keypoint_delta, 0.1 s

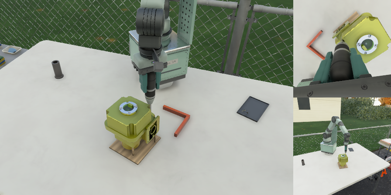R 9 520 675, 0 100 0, -91 0 -42, 35. Camera 810, 0 65 76, 100 0 0

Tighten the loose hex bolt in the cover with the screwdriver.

R500503500468499485532499515
